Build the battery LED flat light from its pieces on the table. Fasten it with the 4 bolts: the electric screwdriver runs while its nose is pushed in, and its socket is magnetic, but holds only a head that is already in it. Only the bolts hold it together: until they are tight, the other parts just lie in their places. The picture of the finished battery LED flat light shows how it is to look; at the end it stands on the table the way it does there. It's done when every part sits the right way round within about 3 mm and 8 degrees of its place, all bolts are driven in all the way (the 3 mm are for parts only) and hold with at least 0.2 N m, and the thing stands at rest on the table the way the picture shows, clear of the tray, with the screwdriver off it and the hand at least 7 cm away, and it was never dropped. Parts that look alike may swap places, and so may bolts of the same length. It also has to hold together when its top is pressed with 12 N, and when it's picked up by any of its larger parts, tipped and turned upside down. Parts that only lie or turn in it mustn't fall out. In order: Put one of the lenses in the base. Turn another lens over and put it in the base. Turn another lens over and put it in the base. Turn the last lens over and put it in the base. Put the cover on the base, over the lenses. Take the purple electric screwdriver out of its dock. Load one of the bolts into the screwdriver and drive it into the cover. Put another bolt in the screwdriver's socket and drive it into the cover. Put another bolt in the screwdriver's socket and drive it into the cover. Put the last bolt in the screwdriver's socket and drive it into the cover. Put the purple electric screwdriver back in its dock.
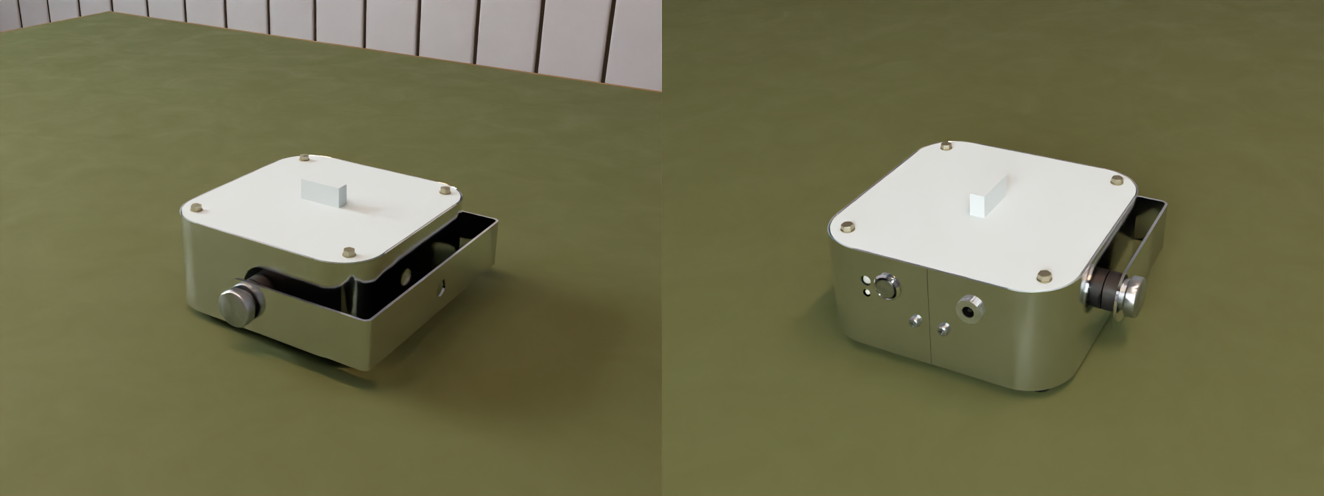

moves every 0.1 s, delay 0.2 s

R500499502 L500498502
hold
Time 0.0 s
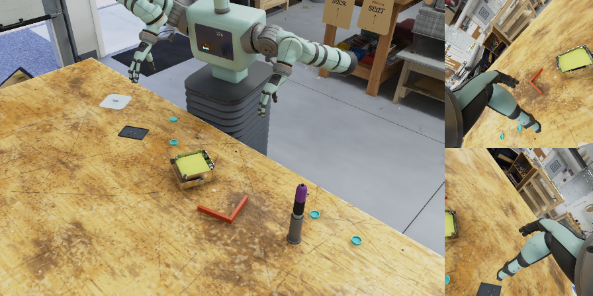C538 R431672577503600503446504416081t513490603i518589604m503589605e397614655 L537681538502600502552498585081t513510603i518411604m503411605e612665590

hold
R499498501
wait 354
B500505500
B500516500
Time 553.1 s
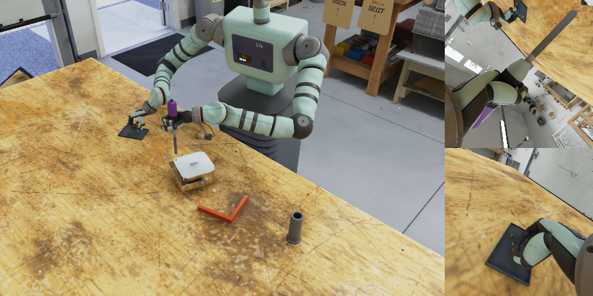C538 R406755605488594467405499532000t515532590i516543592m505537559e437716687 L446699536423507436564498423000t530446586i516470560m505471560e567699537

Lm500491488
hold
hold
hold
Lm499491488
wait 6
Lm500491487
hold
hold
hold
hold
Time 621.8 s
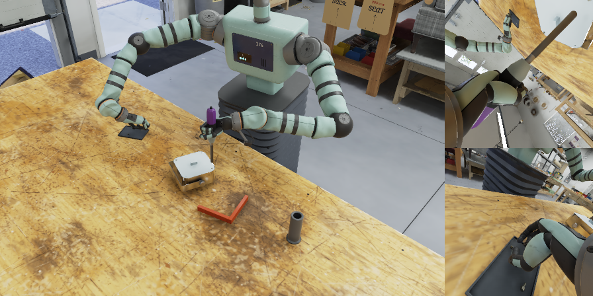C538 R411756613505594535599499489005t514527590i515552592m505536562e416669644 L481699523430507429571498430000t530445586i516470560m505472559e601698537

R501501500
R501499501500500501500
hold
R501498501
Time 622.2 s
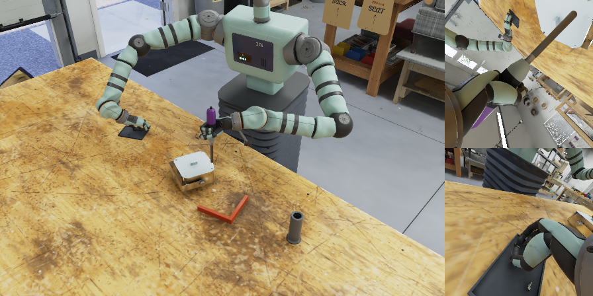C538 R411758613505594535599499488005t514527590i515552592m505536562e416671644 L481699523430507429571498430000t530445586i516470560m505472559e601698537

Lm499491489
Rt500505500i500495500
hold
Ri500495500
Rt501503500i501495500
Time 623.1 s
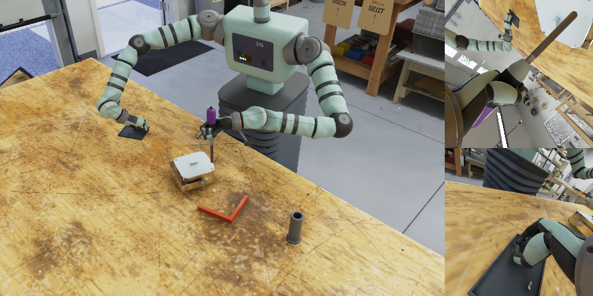C538 R411758613505594535599499488000t515532591i516545592m505536562e416670644 L481699523430507429571498430000t530445586i516470560m504472559e601698537

Rt500501499i500498498m500500498
hold
Rm500500498
Ri500498499
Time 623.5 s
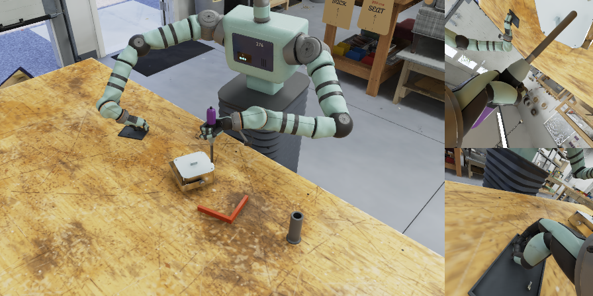C538 R411758613505594535599499488000t514532590i516543592m505536561e416670644 L481699523430507429571498430000t530445586i517470560m505472559e601698537

R501497501
R502496500
R502495500
R501493501
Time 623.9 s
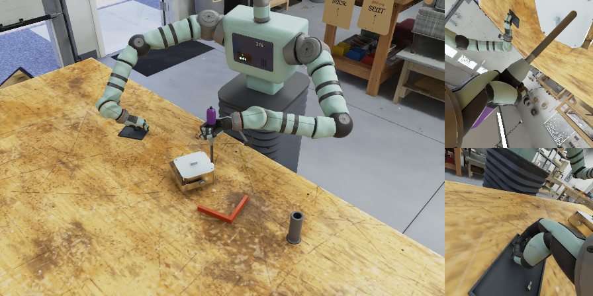C538 R411758613505594535599499488000t514532590i516543592m506537559e416670644 L481699523430507429571498430000t530445586i517470560m505472559e601698537

R501491501
R502490501
R501492501
Lm499491489
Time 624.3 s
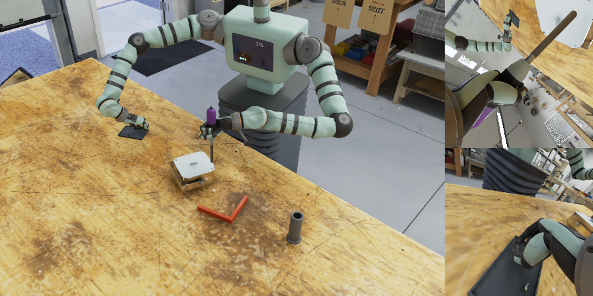C538 R411756613505594535599499488000t514532590i516543592m506537559e415668645 L481699523430507429571498430000t530445586i517470560m505472559e601698537

hold
hold
hold
hold
hold
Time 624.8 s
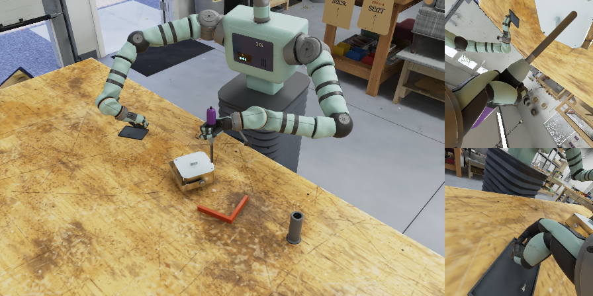C538 R411754613505594535599499488000t514532590i516543592m506537559e415667645 L481699523430507429571498430000t530445586i517470560m505472559e601698537

Lm500491489
hold
hold
Lm501491489
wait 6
Rt501502499
hold
hold
Lm500491489
hold
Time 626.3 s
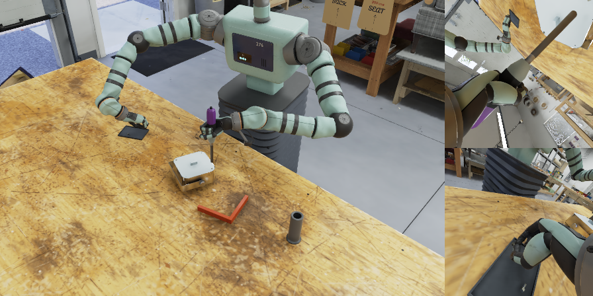C538 R411754613505594535599499488000t515532590i516543592m506537559e415667645 L481699523430507429571498430000t530445586i517470560m505472559e601698537

hold
Ri500499500
Lm499491489
Rt500502499
hold
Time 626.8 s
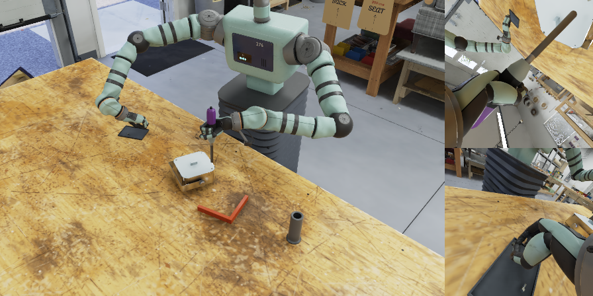C538 R411754613505594535599499488000t515532590i516543592m506537559e415667645 L481699523430507429571498430000t530445586i517470560m505472559e601698537

hold
hold
Li501491484
Lm500491489
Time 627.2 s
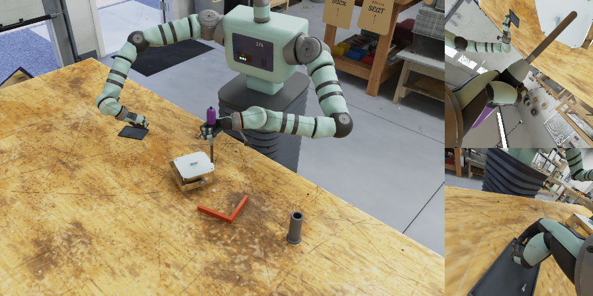C538 R411754613505594535599499488000t515532590i516543592m506537559e415667645 L481699523430507429571498430000t530445586i516470560m504472559e601698537

hold
hold
Lm501491489
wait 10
Lm500491489
hold
hold
Ri500498499
Li502491483
hold
hold
hold
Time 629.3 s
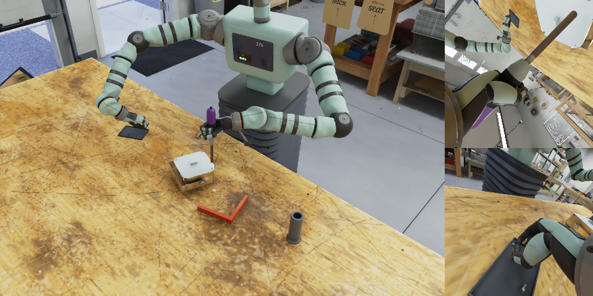C538 R411754613505594535599499488000t515532590i516543592m506537559e415667645 L481699523430507429571498430000t530445586i516470560m505472559e601698537

Lm499491489
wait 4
Lm500491489
hold
R501493501 L501495501
R501484500500501499500 L501490500
R503474497501503497500 L500483500m501491489
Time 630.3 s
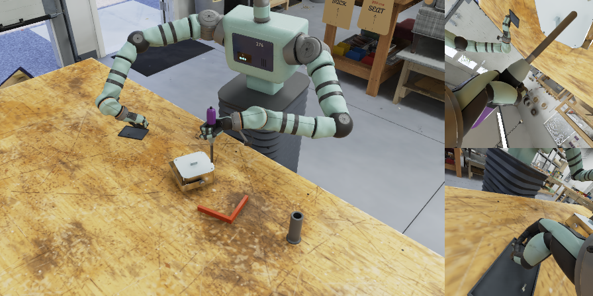C538 R411754613505594535599499488000t515532590i516543592m506537559e415667645 L481699523430507429571498430000t530445586i517470560m504472559e601698537

R505467494502506494500 L499476502
R506463491502508492500e499486498 L491473506e485493490
R507461488502510491500 L478474512
R507462487503510490500 L468477516501500500500
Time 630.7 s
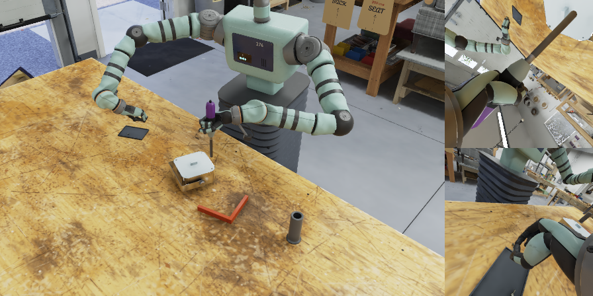C538 R413743611513593536598493482000t515532590i516543592m506536559e414662647 L480692523430506429571498430000t530445586i517470560m505472559e600694534

R506465487503510489500 L464478517
R506470488502510489500 L464481518501499499500
R507474489502511490500 L463482520502499499500
R506479490503511490500 L462483521
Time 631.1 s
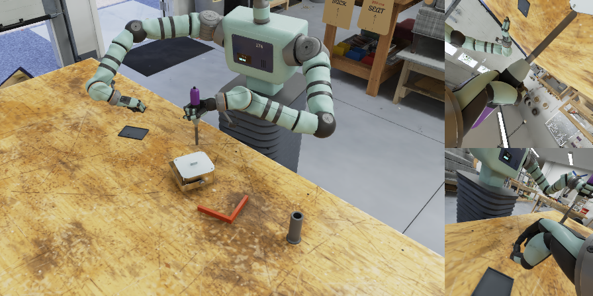C538 R416727605531588536592480467000t515532590i516543592m506536559e414657647 L465683529430507429571498430000t530445586i517470560m505472559e585694532

R505483491503510490500 L462483521
R505487491503510490500 L462482521501500500500m499491489
R506491491502510490500 L463481520502500499500
R506494492502510490500 L464481520
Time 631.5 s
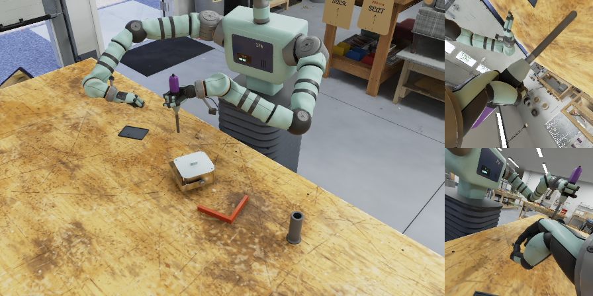C538 R418719600549581532582469452000t515532590i516543592m506536559e414657647 L448676538431508428572499431000t530445586i517470560m505472559e564692534

R505495492502510490500 L465482520501499500500
R505495492502511490500 L471484518
R506496493503511490500 L480488514501500500500
R507496493503510490500 L489492508
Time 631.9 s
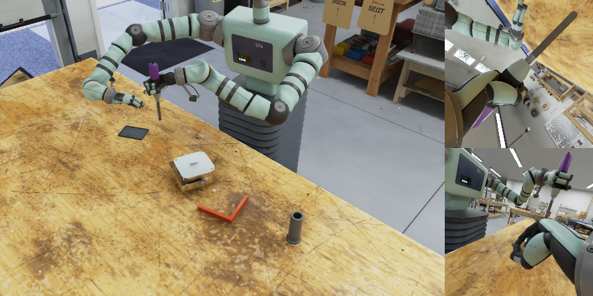C538 R420716596566571526568459440000t515532590i516543592m506536559e414660647 L432669547432510428573499431000t530445586i517470560m504472559e546687540

R507496493502510491500
R506497493502510491500 Li501491484
R505498493502511490500 Lm500491489
R505498493502511490500
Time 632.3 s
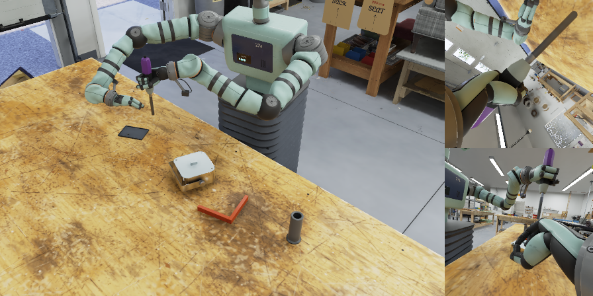C538 R423715592579559517551452429000t515533590i516543592m506536559e413663649 L427667549432510428573500431000t530445586i517470560m504472559e539684543

R504498493503510490500
R505499492503510491500
R506499492502511491500 Lm501491489
R506499493502511490500e500504502
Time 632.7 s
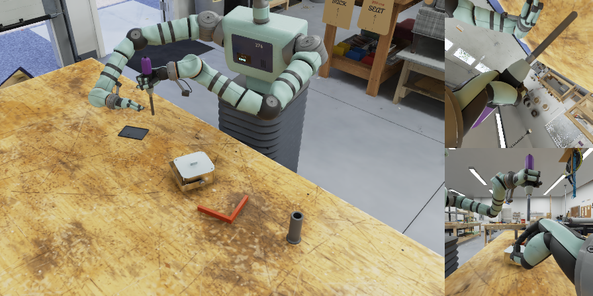C538 R425714588589546506532449420000t515533590i516543592m506536559e413667651 L427667550432510428573500431000t530445586i516470560m504472559e539684543

R505499493502510490500
R505499493502510491500
R506500494503510491500
R507500494503510490500
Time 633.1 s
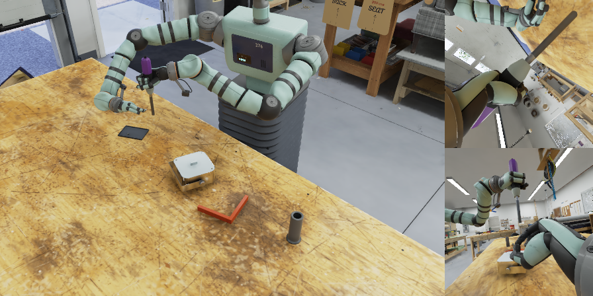C538 R427714584594532493511448415000t515533590i516543592m506536559e413668653 L427667549432510428573500431000t530445586i516470560m505472559e539684543

R507500494502511490500
R506501493502511491500
R506502492502510491500
R507503492503510490500 Li502491484m500491489
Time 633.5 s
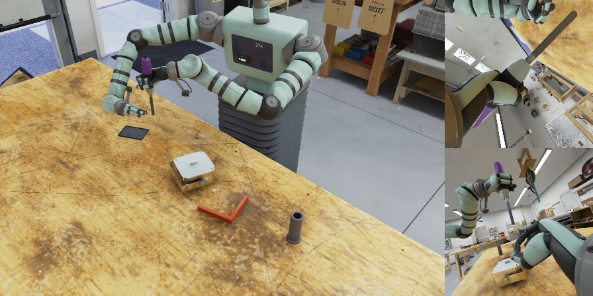C538 R429714580596518479490451413000t515533590i516543592m506536559e413670656 L427667549432510428573500431000t530445586i516470560m505472559e539684543

R507503493503511490500
R507503493502511491500
R507502493502510491500
R507503493503510490500 Lm499490489
